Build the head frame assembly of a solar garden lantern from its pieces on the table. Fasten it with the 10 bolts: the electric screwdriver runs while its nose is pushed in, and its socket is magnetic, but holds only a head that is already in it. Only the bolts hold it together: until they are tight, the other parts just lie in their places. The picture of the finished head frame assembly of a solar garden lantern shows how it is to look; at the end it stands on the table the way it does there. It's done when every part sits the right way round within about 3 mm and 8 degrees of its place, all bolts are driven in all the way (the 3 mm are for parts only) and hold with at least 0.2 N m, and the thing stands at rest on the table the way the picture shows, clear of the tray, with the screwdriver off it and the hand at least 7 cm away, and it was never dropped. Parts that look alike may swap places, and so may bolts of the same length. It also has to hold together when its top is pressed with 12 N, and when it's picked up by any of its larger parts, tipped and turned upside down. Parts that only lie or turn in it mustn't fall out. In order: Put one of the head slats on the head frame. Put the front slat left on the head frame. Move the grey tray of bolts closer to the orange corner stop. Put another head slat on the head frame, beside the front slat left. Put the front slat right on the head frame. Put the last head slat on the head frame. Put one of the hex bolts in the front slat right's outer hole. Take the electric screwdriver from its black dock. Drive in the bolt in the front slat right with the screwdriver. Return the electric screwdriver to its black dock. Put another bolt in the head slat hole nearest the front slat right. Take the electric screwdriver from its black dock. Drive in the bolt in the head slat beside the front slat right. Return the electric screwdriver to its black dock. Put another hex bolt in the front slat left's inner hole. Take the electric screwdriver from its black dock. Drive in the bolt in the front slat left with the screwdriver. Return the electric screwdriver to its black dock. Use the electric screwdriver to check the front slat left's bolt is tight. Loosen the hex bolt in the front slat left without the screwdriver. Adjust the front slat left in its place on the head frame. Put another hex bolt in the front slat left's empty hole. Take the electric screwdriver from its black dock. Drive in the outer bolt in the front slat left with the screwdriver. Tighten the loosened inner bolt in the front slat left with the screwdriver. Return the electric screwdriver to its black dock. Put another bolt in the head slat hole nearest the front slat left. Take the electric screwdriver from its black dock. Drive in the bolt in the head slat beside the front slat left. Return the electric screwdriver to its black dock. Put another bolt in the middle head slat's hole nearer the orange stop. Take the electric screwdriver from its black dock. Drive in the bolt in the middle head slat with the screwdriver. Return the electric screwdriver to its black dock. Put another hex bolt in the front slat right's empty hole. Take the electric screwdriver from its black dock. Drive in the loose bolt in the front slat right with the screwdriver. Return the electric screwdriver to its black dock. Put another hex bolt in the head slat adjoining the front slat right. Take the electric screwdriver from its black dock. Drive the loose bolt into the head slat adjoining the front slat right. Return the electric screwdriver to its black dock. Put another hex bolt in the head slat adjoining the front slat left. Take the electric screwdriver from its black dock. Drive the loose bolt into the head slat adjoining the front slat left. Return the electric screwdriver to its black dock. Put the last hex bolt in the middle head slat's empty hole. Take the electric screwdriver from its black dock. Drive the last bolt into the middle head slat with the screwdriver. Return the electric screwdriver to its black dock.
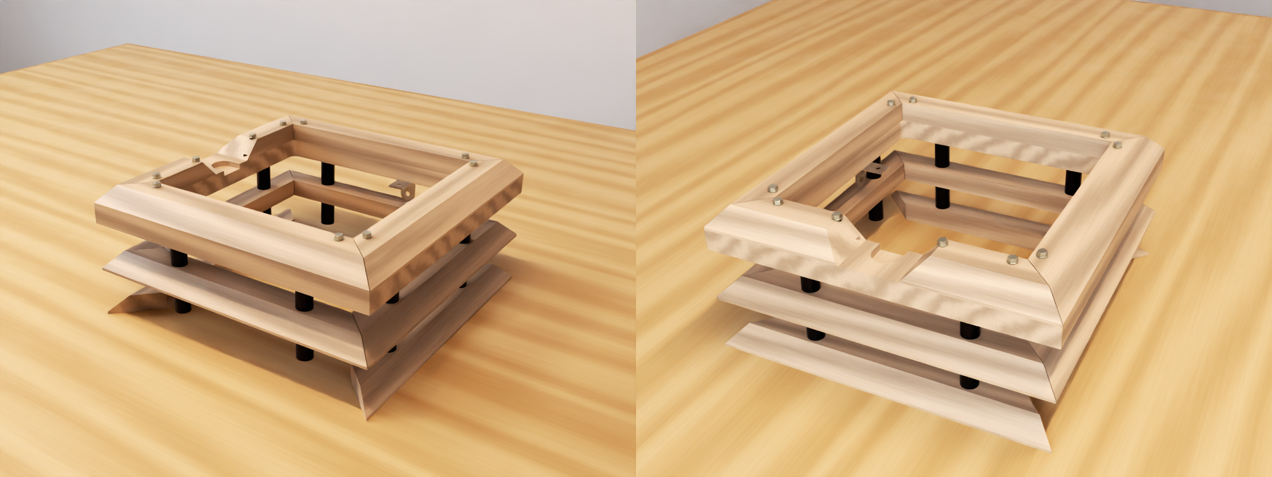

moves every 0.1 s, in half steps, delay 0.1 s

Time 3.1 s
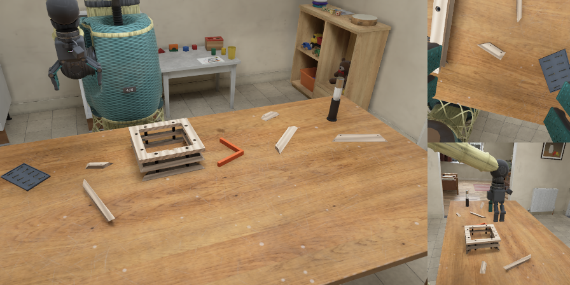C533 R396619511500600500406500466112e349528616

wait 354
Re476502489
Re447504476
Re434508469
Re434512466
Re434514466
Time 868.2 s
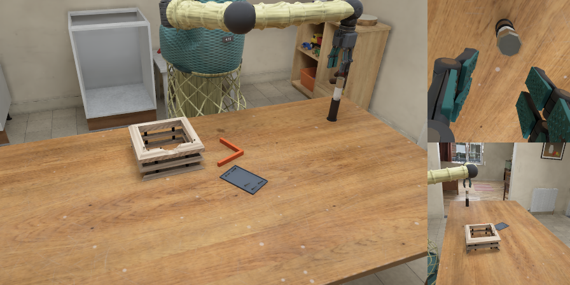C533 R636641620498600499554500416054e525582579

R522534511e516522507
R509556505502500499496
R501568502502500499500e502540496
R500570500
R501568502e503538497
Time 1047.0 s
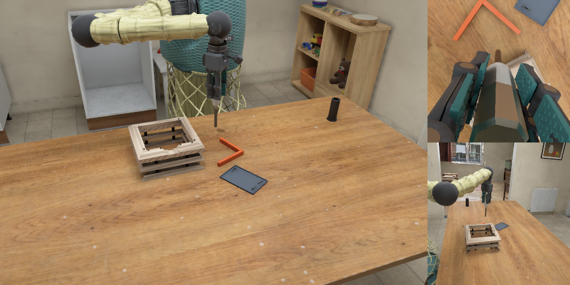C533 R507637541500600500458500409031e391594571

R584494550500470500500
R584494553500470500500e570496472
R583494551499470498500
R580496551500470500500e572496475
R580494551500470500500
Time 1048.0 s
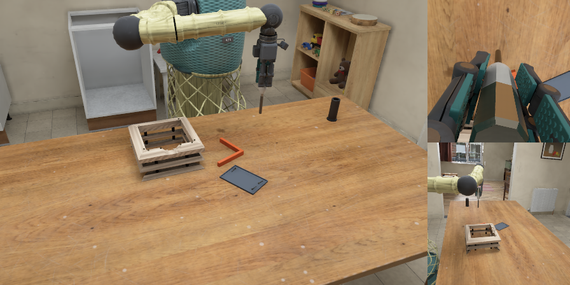C533 R551636568500600500514500401031e432591558

R584500553499470498500
R584498550500470500500e591500495
R582496547500470500500
R581500550500470500500e589502502
R581500550499470498500
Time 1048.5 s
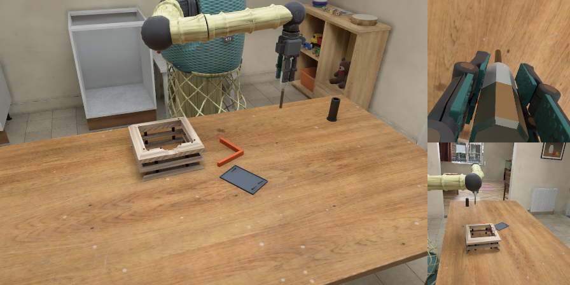C533 R573636581500600500541500409031e457590556

R581500550499470498500e587500509
R580496551499470498500
R580496554500468500500e587500515
R578494552500468500500
R580498551499470498500e586502523
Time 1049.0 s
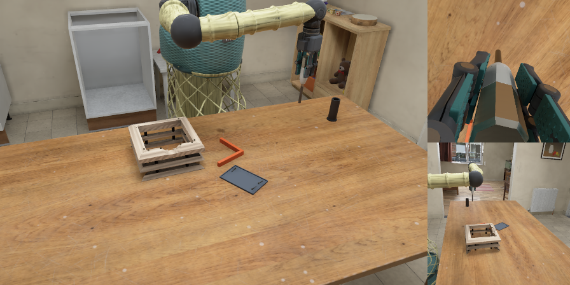C533 R595636594500600499566500425031e481590559

R581500550499470498500
R583498549499470498500e586502530
R584494550499470498500
R584498553499470498500e586502536
R580498548499472498500
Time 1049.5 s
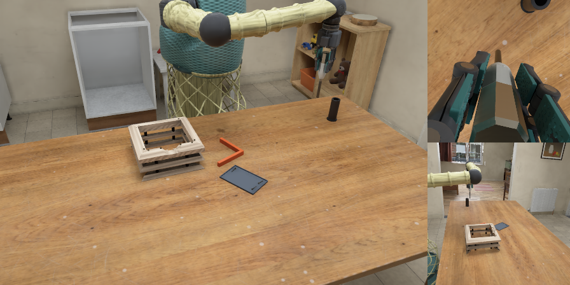C533 R618636608500600499584500446031e505589567

R573498546500474500500e573502539
R564498541500476500500
R555496536500478497500e552502533
R544500529500482497500
R533512522499488498500
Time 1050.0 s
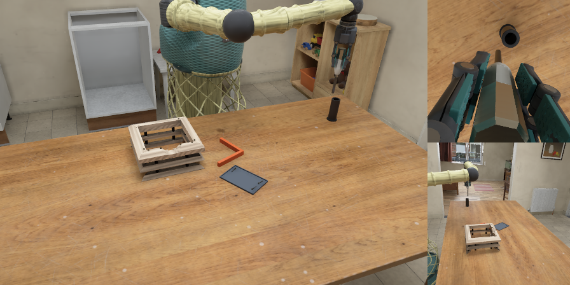C533 R638636620500600499595499469031e527590578

R524526514500492500500e521516514
R512544506
R504558502e502534499
R500566500499500498500
R500568503e499540496
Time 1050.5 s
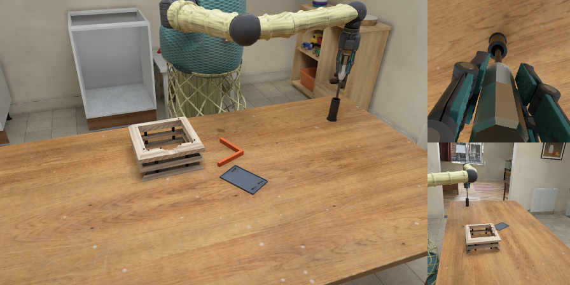C533 R642646623500600499597500474031e530594580

R500562503
R498560501
R497554500e499532498
R497542500
R498534501
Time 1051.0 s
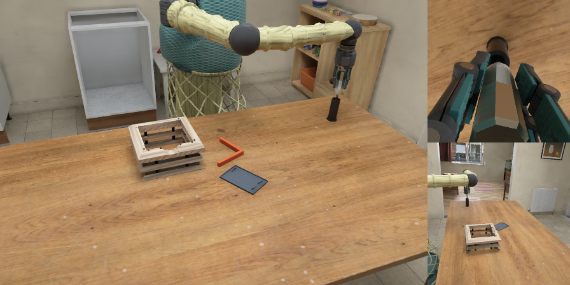C533 R642663623501600499597499474031e530603580

R498522501
R498518501e500514500
R500510500
R500502500
hold
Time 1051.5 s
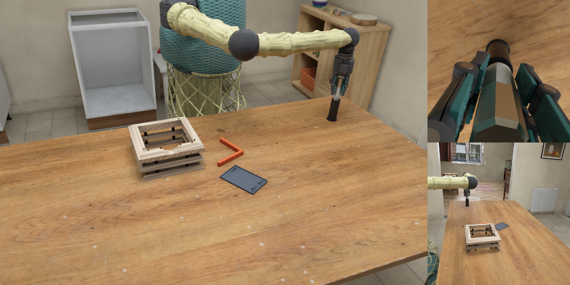C533 R642670623501600499597499474031e530607580

hold
hold
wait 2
R498500501500500500519
hold
hold
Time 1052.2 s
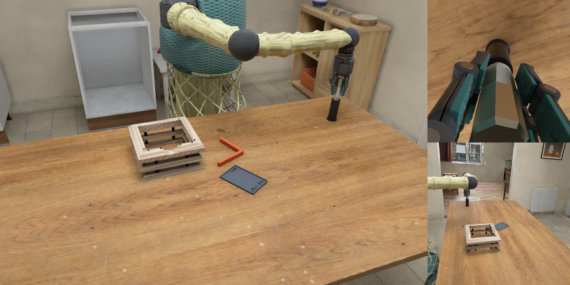C533 R642670623501600499597499474035e530607579

hold
hold
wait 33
R500498500
R500492500
R500484500
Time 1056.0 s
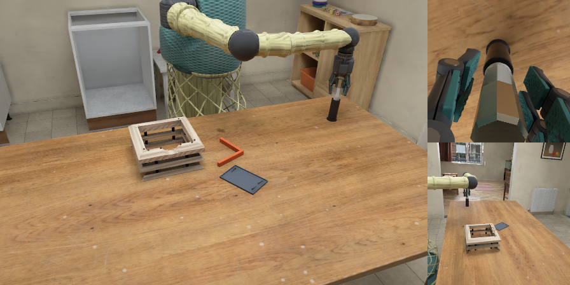C533 R642670623501600499597499474051e530607579

R502468499
R500450497e499478498
R500432497
R502420499e500460500
R500418497
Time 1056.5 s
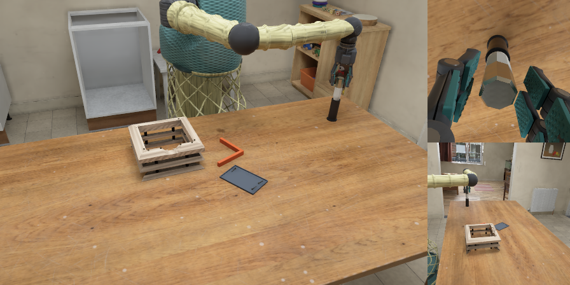C533 R642657622501600499597499474051e529601579

R499420493502500499503e494462499
R483444475503502497503
R468466457506506495493e452496469
R453490442508508494500
R448514439509506492491e424528454
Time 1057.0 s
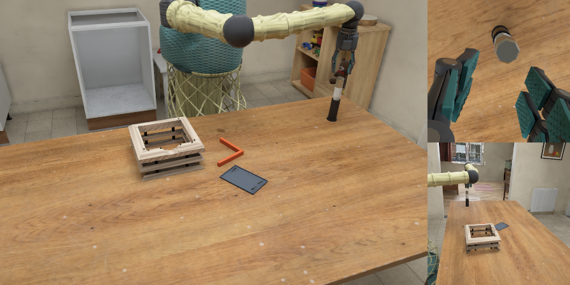C533 R637642616504600502596497472046e524594576

R445526432509508492500e415540453
R440534425512508493497
R437532422512508493500e404542457
R436532424512508493500
R438532424512510493500e405542469
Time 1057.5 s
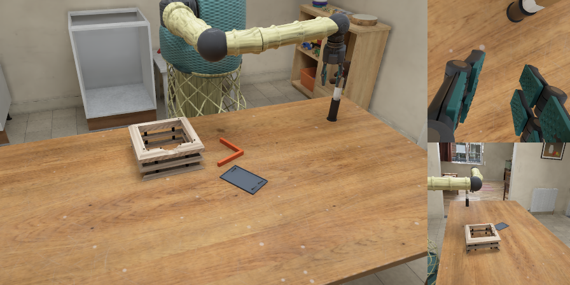C533 R621649597512599511593493464041e501603564

R441528424511510491496
R440530423512508493500e411540479
R440530423512508493497
R440534423512508493500e414542490
R441530421512508493500
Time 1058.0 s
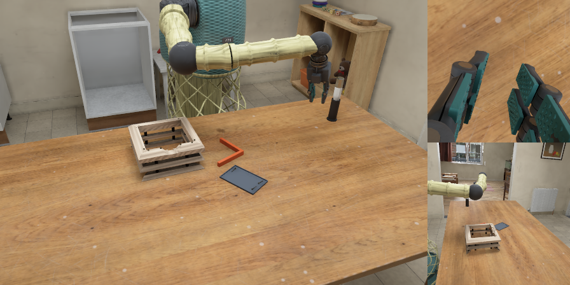C533 R605658576520596520589490456034e476613557

R440530423512508493500e422536496
R440532423512508493495
R440530423512508493500e429534501
R440530423512508493500
R437532425513508494500e438530506
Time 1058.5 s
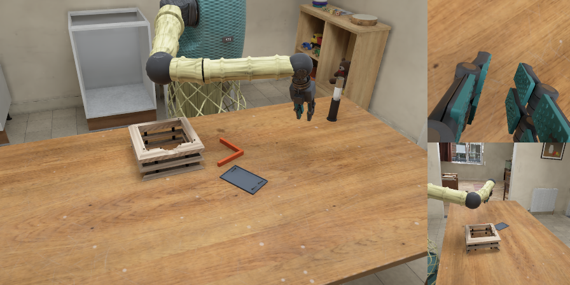C533 R589666555529591530585490448029e455622556

R436530424513508494496
R434532422513508494500e445526508
R437532422513508494497
R438528424513508494500e461524509
R438526424513508494500
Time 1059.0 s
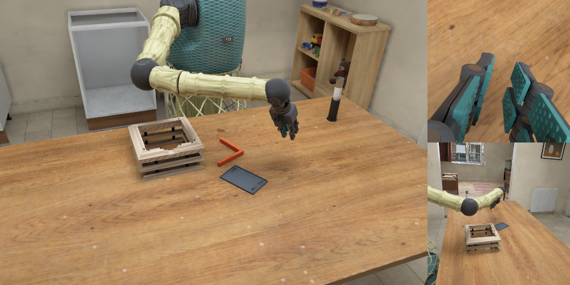C533 R571674534536585539580492441022e441629558

R438528424513508494500e473520509
R438530424513508494496
R438532424513508494500e488520507
R441532424512506496500
R443528430512506496500
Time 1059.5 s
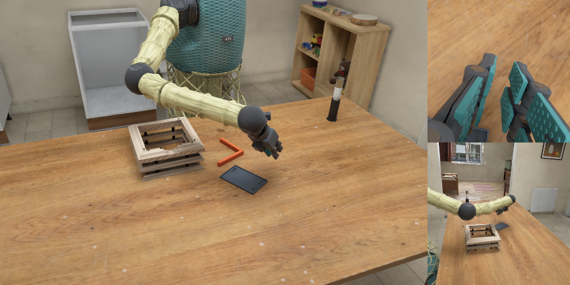C533 R554682513544577547576496435018e434634560

R448522436510506497497e507512502
R458526449509504498500
R470532463507504499500
R483536475504502499500
R493534488
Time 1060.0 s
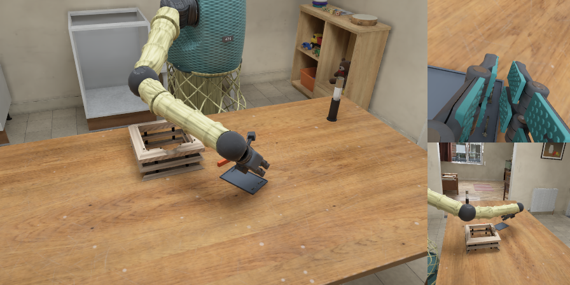C533 R543690499548571551573500431015e437637561

R499526496
R500516500
R501508502
hold
hold
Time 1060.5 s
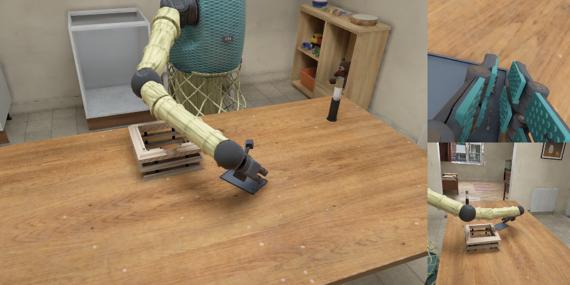C533 R542695498549571552573500431015e439639561

R500498500
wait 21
R503500503500502500497
R505504506500504500507e493512503
R506508508500504500500
R508514509500504500500
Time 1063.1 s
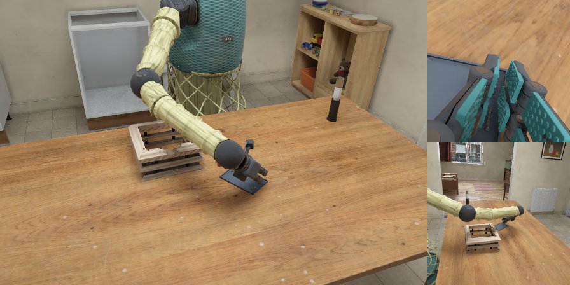C533 R543696498549571551572500430012e439640561

R509514508500504500500
R506510508500506500500
R503502503500506500503
R500500503500506500500
R501500502500506500496
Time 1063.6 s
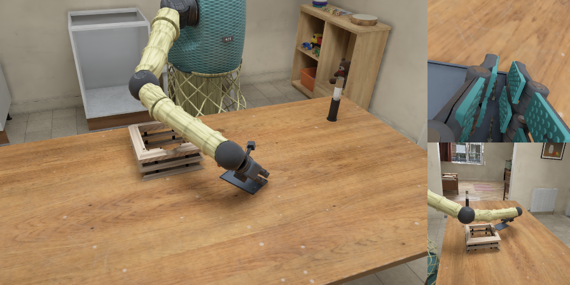C533 R544698500551571549569500427015e436642562

R500500503500506500500
R500500503500506500500
R498500501500506500500
R498500501500506500500
R500500503500506500500
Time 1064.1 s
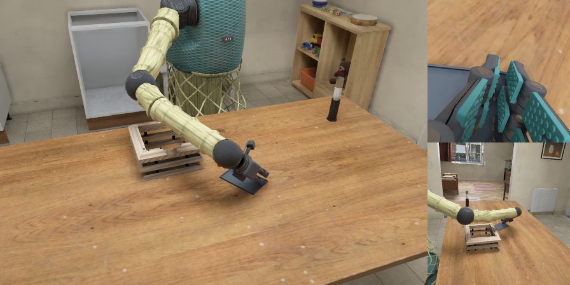C533 R544698500554571546565500424011e433642563

R501498504500506500500
R500500503500506500500
R500500503500506500500
R500498503500508500500
R498498501500508500500
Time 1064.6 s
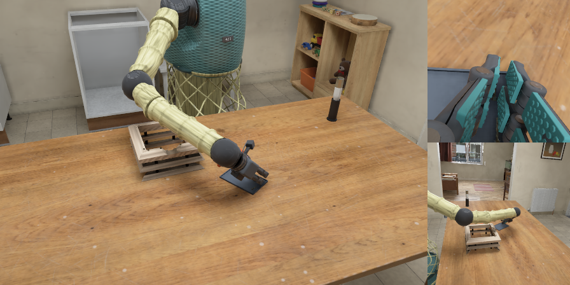C533 R544699501556571543560500420011e430643563

R498498501500506500500
R501498502500506500500
R501498502500506500500
R500500500500506500500
R498500501500506500500
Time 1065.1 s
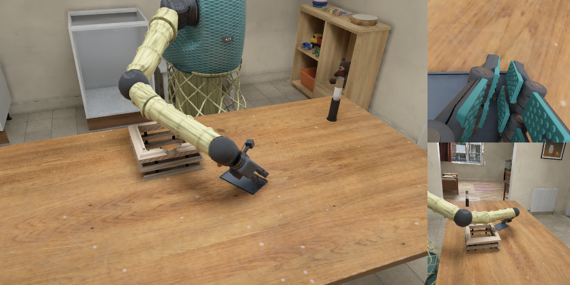C533 R544698501559571539555500416011e426642564

R500500503e489508506
hold
hold
R501500502500498500500
R501500502500496500500
